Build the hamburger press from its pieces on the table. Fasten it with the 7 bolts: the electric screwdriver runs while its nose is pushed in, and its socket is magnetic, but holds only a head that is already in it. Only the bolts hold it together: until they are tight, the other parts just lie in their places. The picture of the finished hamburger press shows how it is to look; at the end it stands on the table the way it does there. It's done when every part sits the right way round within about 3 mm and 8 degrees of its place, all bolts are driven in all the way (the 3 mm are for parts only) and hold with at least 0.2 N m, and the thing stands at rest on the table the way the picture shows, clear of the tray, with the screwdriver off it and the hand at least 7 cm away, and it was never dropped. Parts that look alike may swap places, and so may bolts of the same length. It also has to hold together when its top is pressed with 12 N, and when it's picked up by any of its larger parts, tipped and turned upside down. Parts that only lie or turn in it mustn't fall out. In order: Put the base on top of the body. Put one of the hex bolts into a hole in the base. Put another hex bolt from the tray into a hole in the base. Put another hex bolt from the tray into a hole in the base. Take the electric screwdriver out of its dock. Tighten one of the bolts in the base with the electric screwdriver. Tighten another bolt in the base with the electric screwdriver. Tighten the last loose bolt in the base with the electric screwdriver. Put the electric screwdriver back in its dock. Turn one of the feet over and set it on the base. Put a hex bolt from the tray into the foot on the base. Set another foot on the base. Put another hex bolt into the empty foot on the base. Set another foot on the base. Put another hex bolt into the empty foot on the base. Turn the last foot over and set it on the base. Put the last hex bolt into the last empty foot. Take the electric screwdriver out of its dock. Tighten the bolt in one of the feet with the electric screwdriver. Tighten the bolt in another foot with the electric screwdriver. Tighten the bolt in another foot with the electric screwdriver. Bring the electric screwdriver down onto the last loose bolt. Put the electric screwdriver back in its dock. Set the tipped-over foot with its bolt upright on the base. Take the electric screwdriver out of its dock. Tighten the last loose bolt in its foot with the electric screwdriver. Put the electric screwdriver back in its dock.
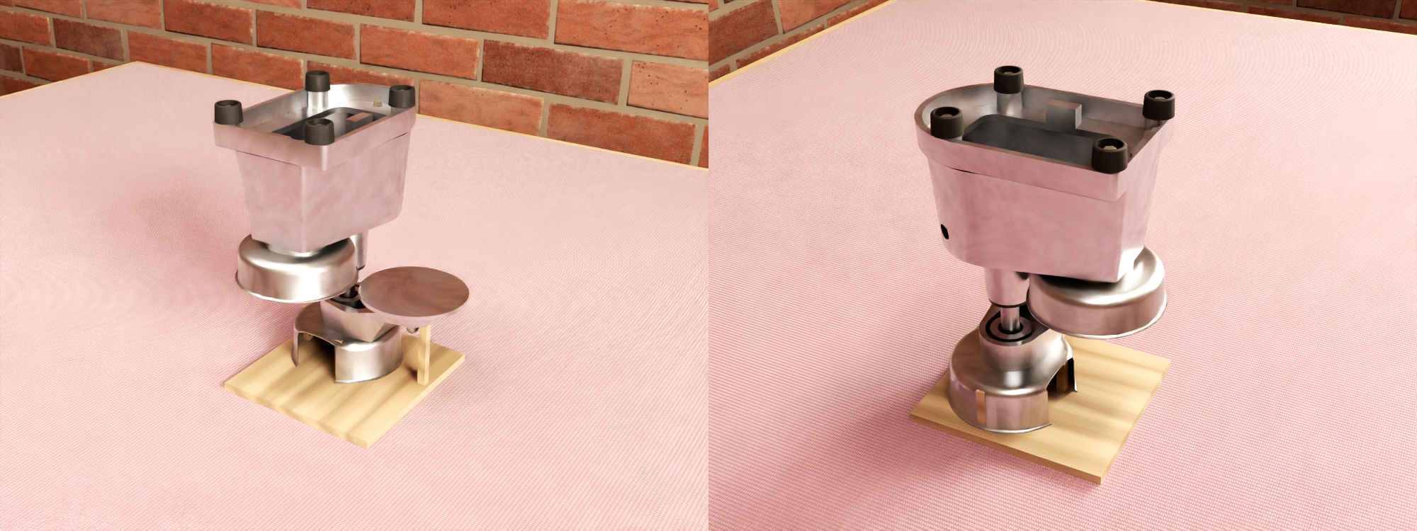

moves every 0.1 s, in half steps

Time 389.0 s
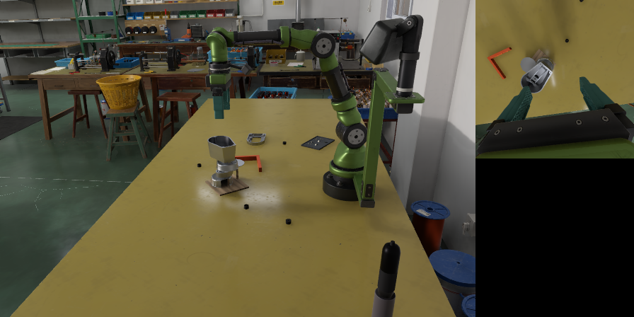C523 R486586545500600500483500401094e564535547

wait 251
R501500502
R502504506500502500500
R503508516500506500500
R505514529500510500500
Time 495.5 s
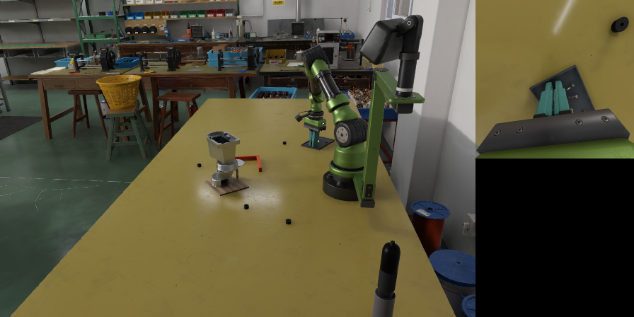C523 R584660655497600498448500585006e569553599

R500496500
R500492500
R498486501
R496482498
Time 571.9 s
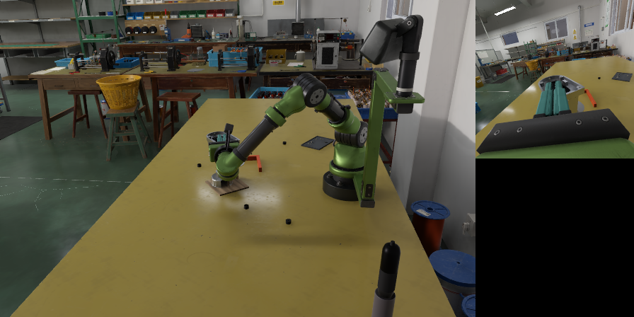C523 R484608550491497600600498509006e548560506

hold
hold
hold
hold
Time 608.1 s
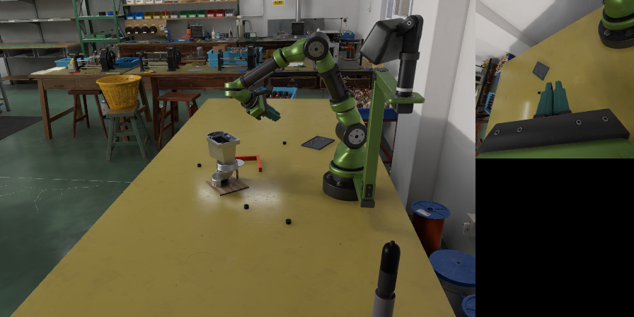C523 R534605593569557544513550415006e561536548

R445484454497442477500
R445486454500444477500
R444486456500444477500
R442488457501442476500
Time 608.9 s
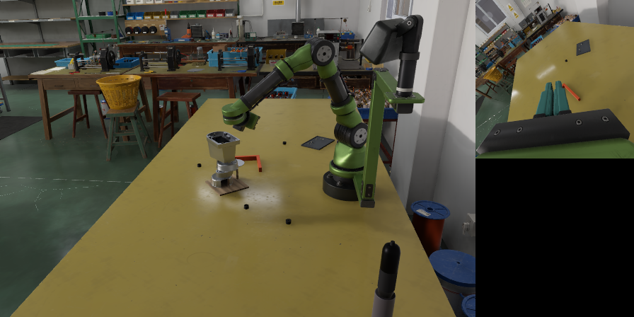C523 R508600572523534591588533465006e560538535

R437496448512442477500
R438496445515442480500
R437498441517444483500
R437500441520444484500
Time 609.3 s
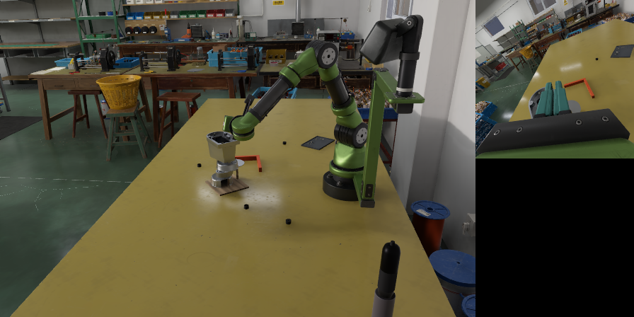C523 R494599560485522596597521510006e560539529

R437502441521442485500
R439502441520446486500
R443502446520450489500
R451504452519456492500
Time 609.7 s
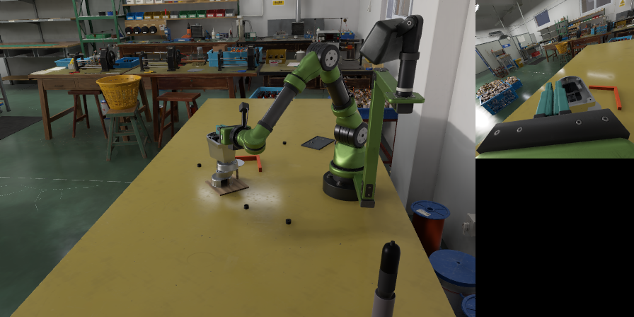C523 R481600547450510586586507550006e560540525

R460504460516464495500
R472502471510476497500
R482502484506486498500
R491502492504492499500
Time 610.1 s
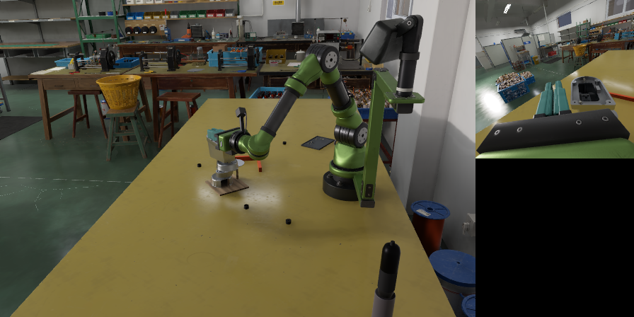C523 R476600542436505577577500564006e560541524

hold
hold
hold
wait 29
R503500503
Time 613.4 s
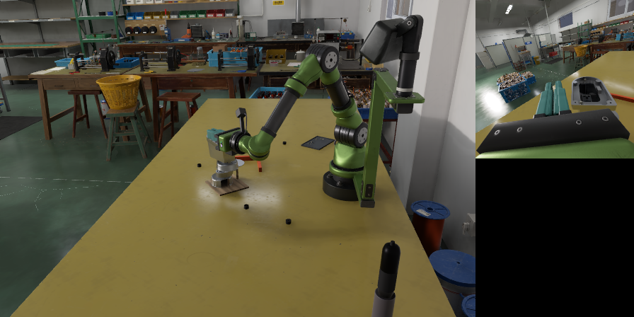C523 R475600542436505577577500564006e560541524

R509502508
R520502515
R529504523
R540504530
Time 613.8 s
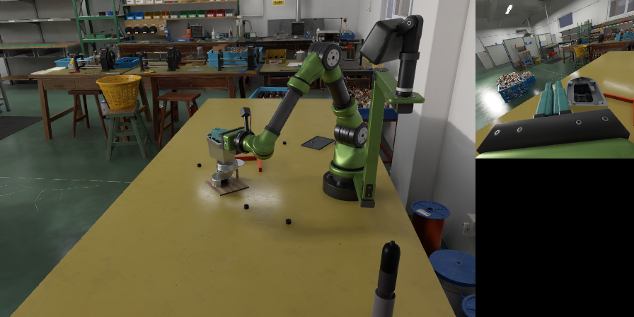C523 R480601545436505576576500564006e562540525

R546504535
R547506536
R545508536500500500500
R535512528
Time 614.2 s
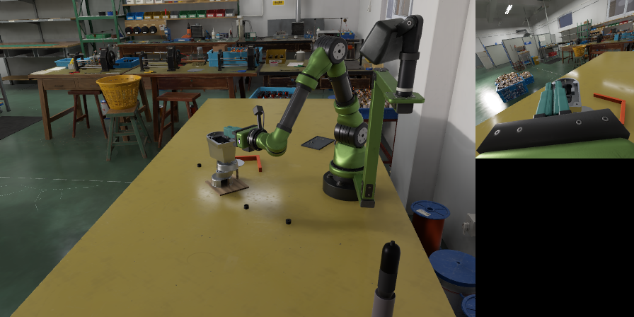C523 R489602552435505576576500565006e567536530

R526514520
R516516513
R507518505
R500514500
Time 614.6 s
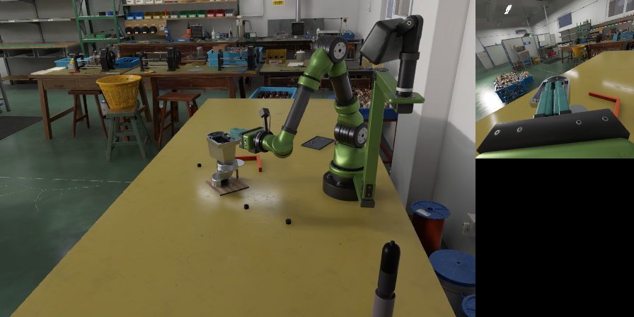C523 R494605555435505576576500565006e567536530

R499510498
hold
R500502500
hold
hold
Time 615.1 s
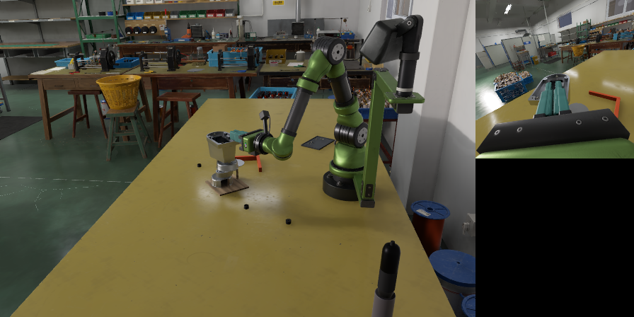C523 R493607555435505576576500565006e566537529

Re506500495
hold
hold
hold
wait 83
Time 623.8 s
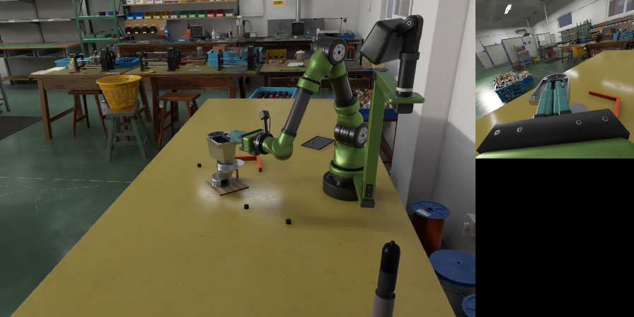C523 R494607555435505576576500565006e566537528

R500500500499500498500
hold
R500502500
R500504500
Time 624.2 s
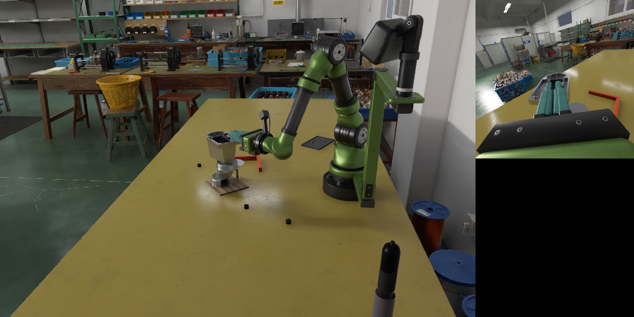C523 R494607555435506576576500565006e566537528

R500506500502500499500
R500506500
hold
R500502500
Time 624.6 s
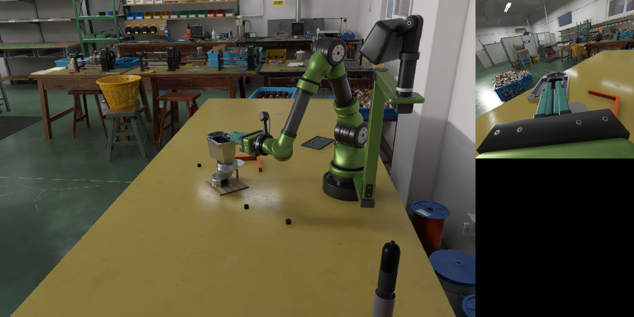C523 R494608555436506576576499565006e565537528

hold
hold
hold
hold
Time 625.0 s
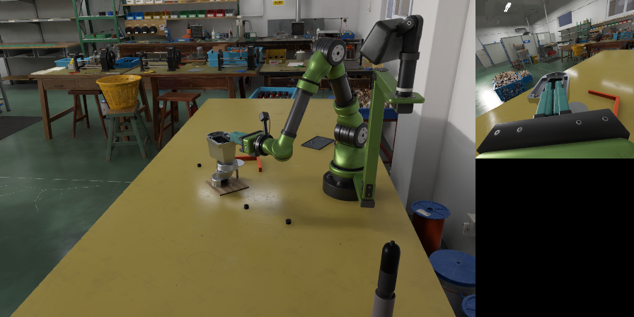C523 R494608555436506576576499565006e565537527

hold
hold
hold
hold
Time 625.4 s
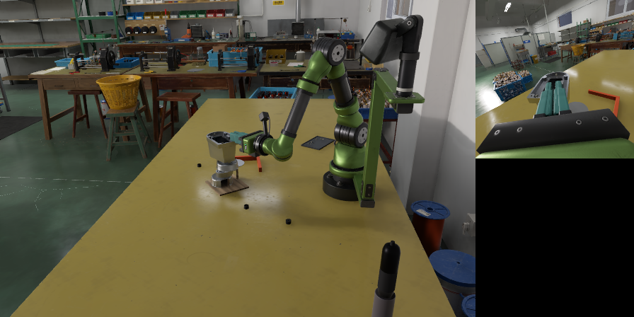C523 R494608555436506576576499565006e565537528

hold
hold
hold
hold
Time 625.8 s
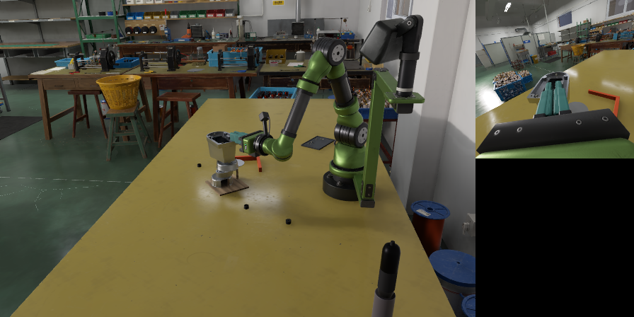C523 R494608555436506576576499565006e565537528

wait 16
R500500500500500500515
R500500500500500500507
hold
hold
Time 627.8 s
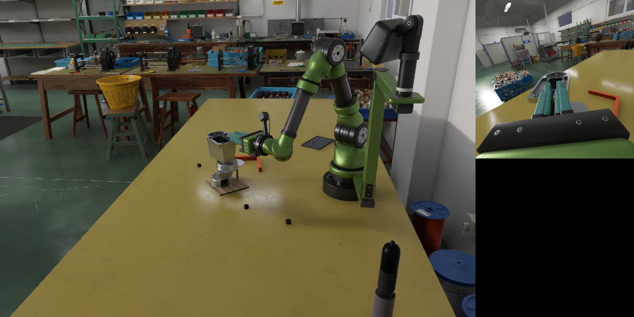C523 R494608555436506576576499565013e565537528

hold
hold
hold
hold
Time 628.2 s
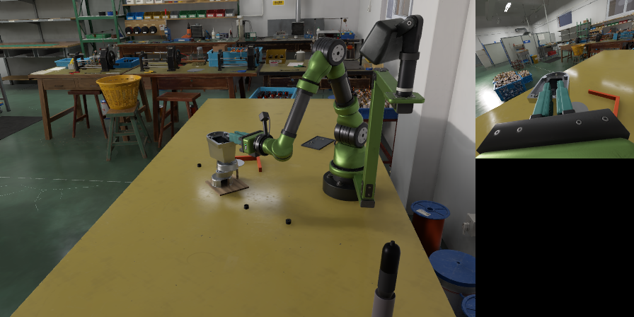C523 R494608555436506576576499565013e565537528

hold
hold
hold
hold
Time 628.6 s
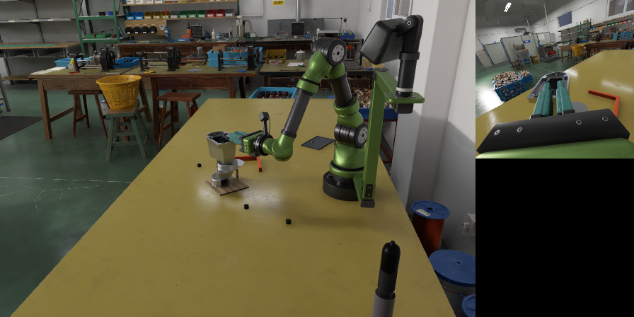C523 R494608555436506576576499565013e565537528

hold
hold
hold
hold
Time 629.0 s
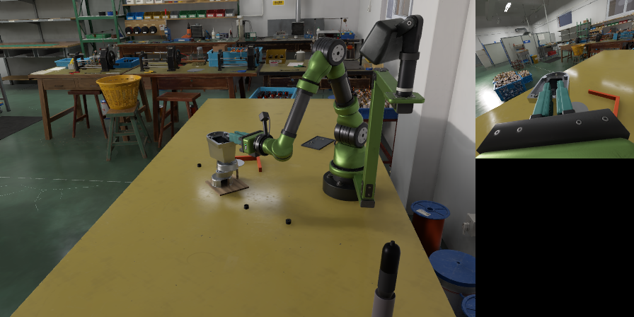C523 R494608555436506576576499565013e565537528

hold
hold
hold
hold
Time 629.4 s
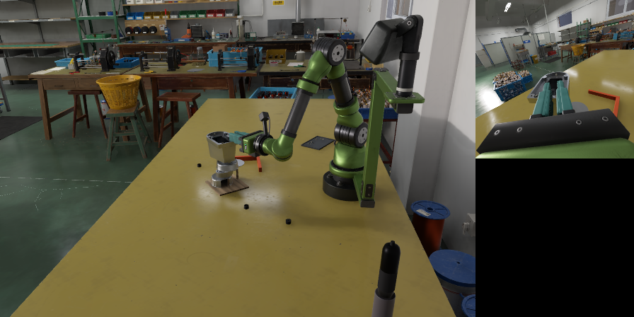C523 R494608555436506576576499565013e565537528

hold
hold
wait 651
R500498500
R500494500
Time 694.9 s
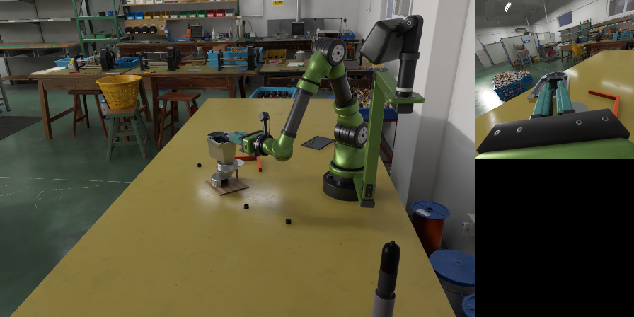C523 R494608555436506576576499565013e565537528

R500488500
R502486496499500498500
R504486492497500500540
R508484481494500499540
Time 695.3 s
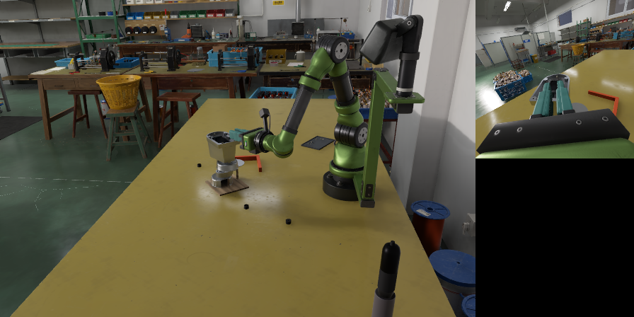C523 R494605555435507576576499565013e568536529

R515486467492502496540
R522490451488502494540
R528496436482504494540
R531500421478504492540
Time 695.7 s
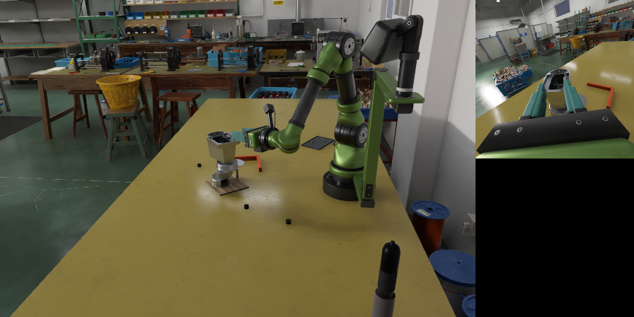C523 R499603544437516576577503563043e574534531

R534502411476502489527e509496505
R538504407474502487500
R541502408473504486500
R541502405470502485500e504500499
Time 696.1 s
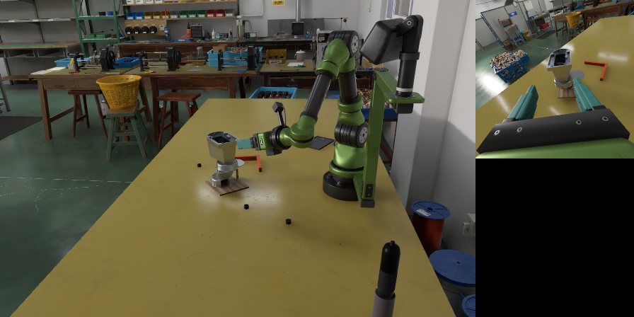C523 R507604524441537572579508560070e576533531

R541504405469500484500
R541506405471500483500
R544506402469500481500
R542506402468498480500
